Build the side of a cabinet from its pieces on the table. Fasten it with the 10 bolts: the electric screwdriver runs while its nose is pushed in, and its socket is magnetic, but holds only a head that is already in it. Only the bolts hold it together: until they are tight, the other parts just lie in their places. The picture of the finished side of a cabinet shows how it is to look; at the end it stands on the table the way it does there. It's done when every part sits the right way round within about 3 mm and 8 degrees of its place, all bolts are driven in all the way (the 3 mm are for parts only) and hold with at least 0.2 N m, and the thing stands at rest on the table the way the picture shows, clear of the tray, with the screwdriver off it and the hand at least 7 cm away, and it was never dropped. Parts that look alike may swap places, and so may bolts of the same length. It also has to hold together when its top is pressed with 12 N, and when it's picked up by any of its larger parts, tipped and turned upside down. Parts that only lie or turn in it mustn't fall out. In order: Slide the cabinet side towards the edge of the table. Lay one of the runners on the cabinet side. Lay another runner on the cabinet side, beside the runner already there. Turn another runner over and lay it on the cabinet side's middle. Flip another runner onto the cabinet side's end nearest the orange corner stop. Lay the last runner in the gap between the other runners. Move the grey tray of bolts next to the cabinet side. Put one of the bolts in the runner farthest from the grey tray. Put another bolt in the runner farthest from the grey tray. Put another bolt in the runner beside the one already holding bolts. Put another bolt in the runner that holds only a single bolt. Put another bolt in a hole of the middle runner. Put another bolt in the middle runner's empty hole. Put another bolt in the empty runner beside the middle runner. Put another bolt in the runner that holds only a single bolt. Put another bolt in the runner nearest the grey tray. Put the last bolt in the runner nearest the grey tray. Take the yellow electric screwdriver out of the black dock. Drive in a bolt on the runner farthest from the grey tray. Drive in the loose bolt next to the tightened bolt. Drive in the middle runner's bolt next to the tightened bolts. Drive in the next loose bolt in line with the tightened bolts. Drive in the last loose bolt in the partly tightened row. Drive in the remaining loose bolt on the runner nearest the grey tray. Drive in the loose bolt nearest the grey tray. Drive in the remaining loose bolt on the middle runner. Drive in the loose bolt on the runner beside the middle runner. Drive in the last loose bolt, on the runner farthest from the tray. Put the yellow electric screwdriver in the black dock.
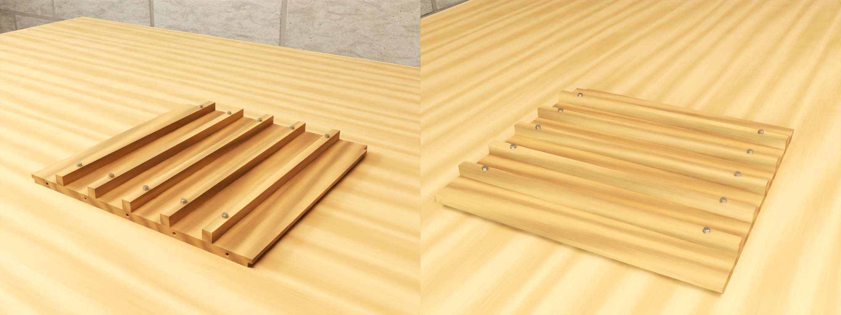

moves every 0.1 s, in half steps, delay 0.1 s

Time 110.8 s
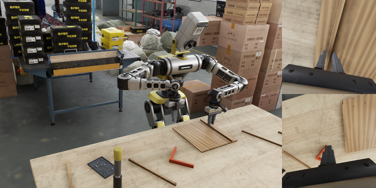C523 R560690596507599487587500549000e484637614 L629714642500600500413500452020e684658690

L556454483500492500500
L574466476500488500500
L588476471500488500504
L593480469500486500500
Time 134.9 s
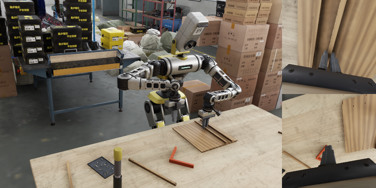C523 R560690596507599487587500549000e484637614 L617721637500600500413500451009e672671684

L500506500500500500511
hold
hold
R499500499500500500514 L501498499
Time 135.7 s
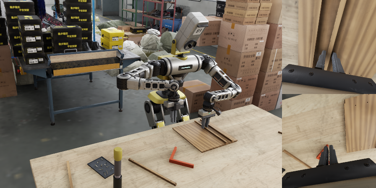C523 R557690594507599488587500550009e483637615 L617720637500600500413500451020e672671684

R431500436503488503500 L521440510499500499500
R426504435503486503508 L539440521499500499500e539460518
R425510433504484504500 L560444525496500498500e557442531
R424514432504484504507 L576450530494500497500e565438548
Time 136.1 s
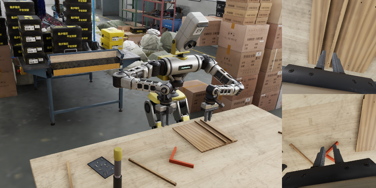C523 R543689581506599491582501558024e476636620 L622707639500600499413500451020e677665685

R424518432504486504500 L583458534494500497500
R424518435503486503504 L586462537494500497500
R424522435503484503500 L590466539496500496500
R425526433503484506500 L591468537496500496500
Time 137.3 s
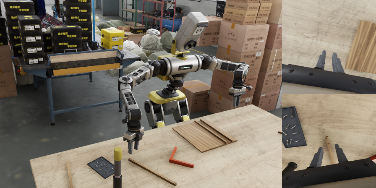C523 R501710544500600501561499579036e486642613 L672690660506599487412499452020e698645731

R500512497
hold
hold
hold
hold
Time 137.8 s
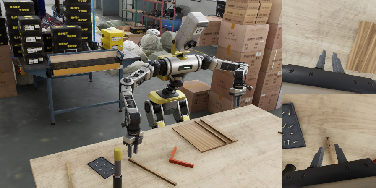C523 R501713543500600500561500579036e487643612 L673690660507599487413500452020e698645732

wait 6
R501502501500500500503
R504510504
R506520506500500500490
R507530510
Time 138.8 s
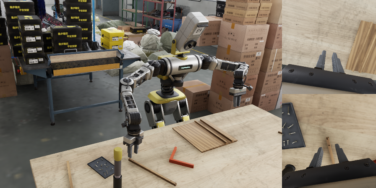C523 R501714544500600500561500579039e487644612 L673690660507599487413500452020e698645732

R508534511500500500492
R504532507
R501528501
R500520500
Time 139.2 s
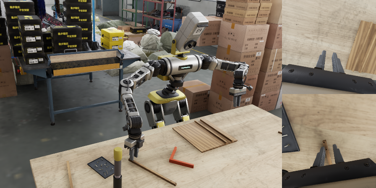C523 R502721545500600500561500579025e487646613 L673690660507599487413500452020e698645732

R503516500500500500475 L500500500
hold
hold
R504516504
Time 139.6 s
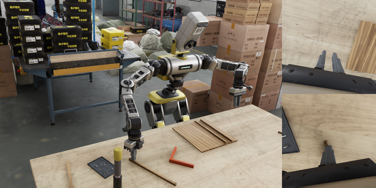C523 R502722545500600499562501579000e487647613 L673690660507599487413500452020e698645732

hold
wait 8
R504516504504498499540
hold
hold
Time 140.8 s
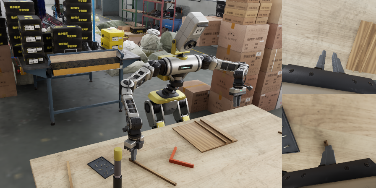C523 R502722545500600500562501579003e487647613 L673690660507599487413500452020e698645732

L499500496500500500500
R503506503501500499500
R501490501
R499480501
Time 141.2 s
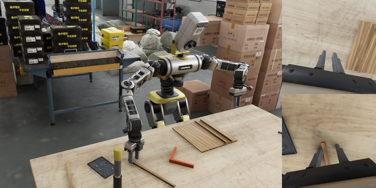C523 R503724545500600501561500579040e488647612 L673690660507599487413499452020e698645732

R500466500 L500500500
R501454499
R500442500e487472504
R496438501
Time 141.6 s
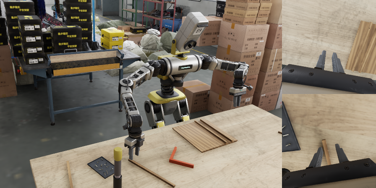C523 R503715545500600500561500579040e485643614 L673690660507599487413499452020e698645732

R490436504
R479440507
R463452511
R449468516
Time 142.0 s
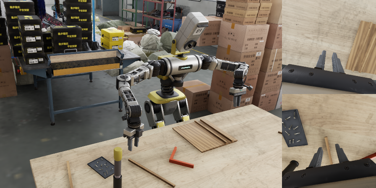C523 R499701546500600500561500579040e480638617 L673690660507599487413499452020e698645732

R427482523
R416492525
R420504524
R433510520
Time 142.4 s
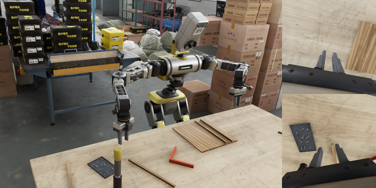C523 R483698551500600500561500579040e473637623 L673690660507599487413499452020e698645732

R453508512
R472504505
R489502503
R496502501
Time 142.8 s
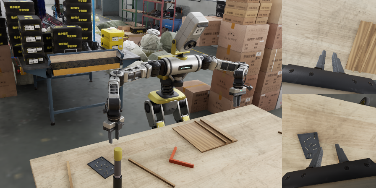C523 R474699554500600500561499579040e472637625 L673690660507599487413499452020e698645732

hold
R500500500
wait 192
R504500502499500499503
R517496506497500497500
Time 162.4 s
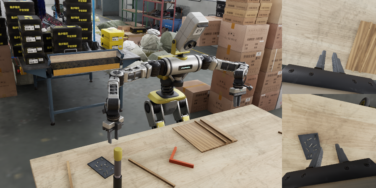C523 R474700554500600500561499579040e471637626 L673690660507599487413499452020e698645732

R536492515493502493508
R563490525488502487500
R581488536486502483507
R595492544485502478500
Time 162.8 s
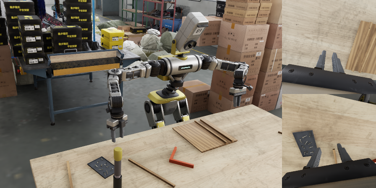C523 R482698557506600495562501578051e467635631 L673690660507599487413499452020e698645732

R597500549485504478500
R591510546485504478500
R576516538486502483500
R550514527490500487500
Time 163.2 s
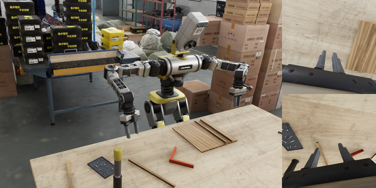C523 R504699568521596481564500577058e460632642 L673690660507599487413499452020e698645732

R527510516496500493505
R510504507499500496500
hold
R500500500500500500497
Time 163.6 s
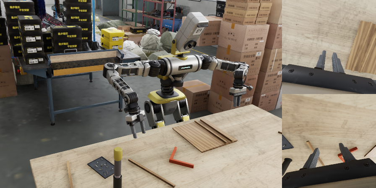C523 R509700571526594478564500577063e460631643 L673690660507599487413499452020e698645732

hold
hold
hold
hold
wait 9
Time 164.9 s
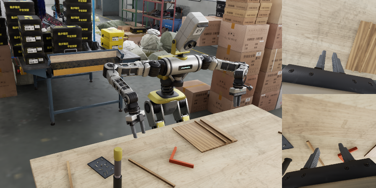C523 R509700571526594478564500577060e460631643 L673690660507599487413499452020e698645732

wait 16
R500500500500500500497
R497500489503500503507
R493500476506500506490
R487502457510500510490
R479502440514500517490
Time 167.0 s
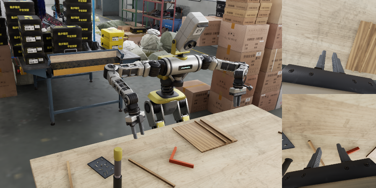C523 R508700567523596481564500577046e461632641 L673690660507599487413499452020e698645732

R472508424518500522500
R471516417518500522500e571520410
R476526423515500522500
R482534437514500520500
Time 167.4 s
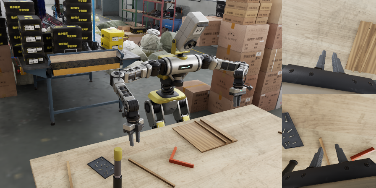C523 R502703549507600495564499577038e477638620 L673690660507599487413499452020e698644732

R487542457510500513500
R492544474504500507503
R493536490
R497524497500500503495
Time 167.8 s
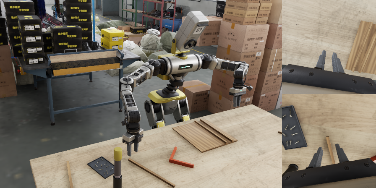C523 R500712543501600501564499577041e488643612 L673690660507599487413499452020e698644732

hold
hold
hold
hold
hold
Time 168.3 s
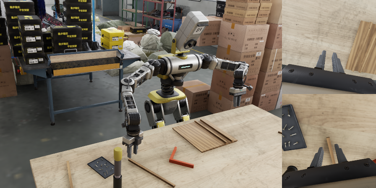C523 R500713543500600501564500577036e488643612 L673690660507599487413499452020e698644732

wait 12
R500508500500500500496
R500520500
R501532501500500500494
R500540500
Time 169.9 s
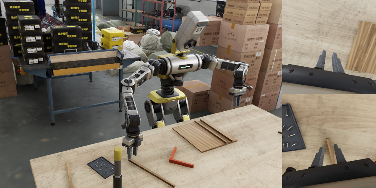C523 R500716543500600501564499577026e489644612 L673690660507599487413499452020e698644732

R500540500
R503528500
R500514500
R500504500
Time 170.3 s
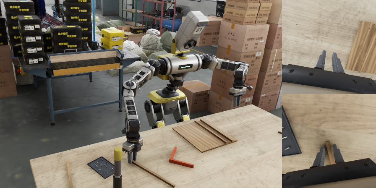C523 R500724543500600501564499577026e491648611 L673690660507599487413499452020e698644732

R500502500500500500503
hold
R500500500500500500471
hold
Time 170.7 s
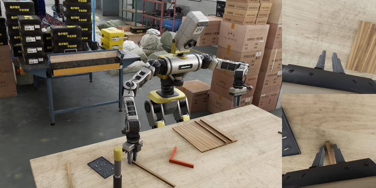C523 R500724543500600501564499577026e491648611 L673690660507599487413499452020e698644732

hold
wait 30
R500498500
R500492500
R500482500
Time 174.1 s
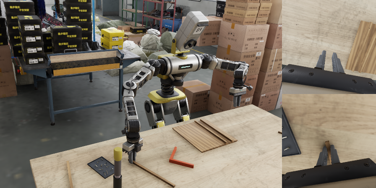C523 R500724543500600501564499577012e491648611 L673690660507599487413499452020e698644732

R500464500
R503450503
R517448514504502496500
R536454529509504492500
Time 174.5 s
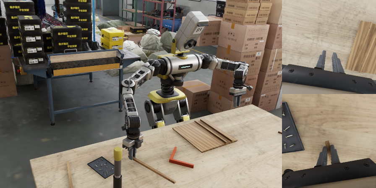C523 R500717543500600501564500577012e488645612 L673690660507599487413499452020e698644732

R556460546513506488500
R571466559516506485500
R581474564517508483500e486488508
R586480564519508482500
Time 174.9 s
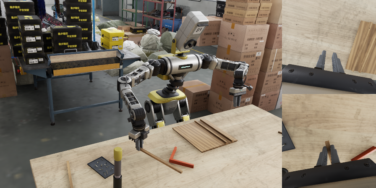C523 R512708552508599509567488574012e483642615 L673690660507599487413499452020e698644732

R588480563520508481500
R585480563520508481500
R585478563520508481500
R588480565519508479500
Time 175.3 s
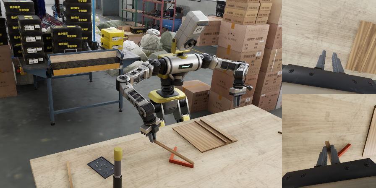C523 R530703566522595521568470567012e482641616 L673690660507599487413499452020e698643732

R592482567517508481500
R591486568517508481500e500500500
R591486566516508479500 L499500499
R589486561516508479500 L496498496499500501503
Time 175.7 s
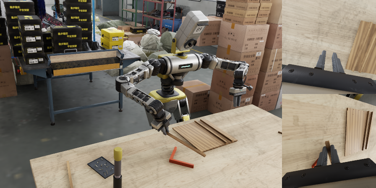C523 R550699581536588532566452557012e482642616 L673690660507599487413499452020e698643732

R589490561517508478500 L483494480500500506500
R588494565516508479500 L468490461498500510507
R586496564516508479500 L449482444497500514500
R586494564515508478500e516516490 L433476434495502518511
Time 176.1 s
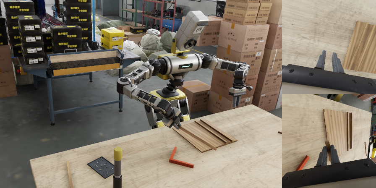C523 R569697595551577539561436546012e483644615 L669689655502599486413496452020e698645727

R586494561515508478500 L427476426497502520500
R588494563513508479500 L427478426497502520503
R588498565513508479500 L427484423495502521500
R588502565513508479500 L425494425495502521500e472510427
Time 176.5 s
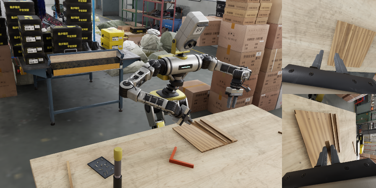C523 R589695609564563544552422535012e488649613 L654684640488598484414482453034e695648709

R584502561513508479500 L425502425495500521500
R575502555512508480500 L424508426495500521500
R560504542507506485500 L426512432495502518500
R543506528505504487500e524520496 L432510441495502515504
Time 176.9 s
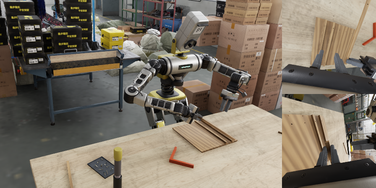C523 R607696623575548545541412524012e495657612 L637684623473594482417467454034e688651693

R522504515 L451508458495500513500
L471506475497500508500
R500500500500500500500 L489504488498500504500
R500500500 L496502496
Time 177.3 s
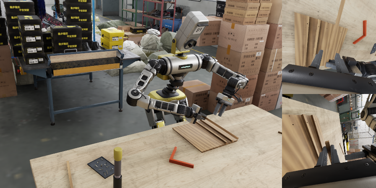C523 R613696627579542545537409521012e499660611 L626685613464591480421459456038e681654684

hold
hold
L501500501500500500503
hold
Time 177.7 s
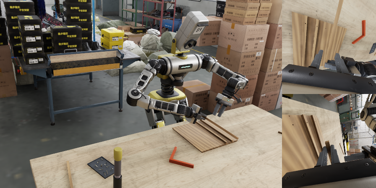C523 R613696627579542545537409521012e499660611 L625685613463591480421458456038e681655684

L500500500500500500494
hold
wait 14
L500500500500500500503
L499506499
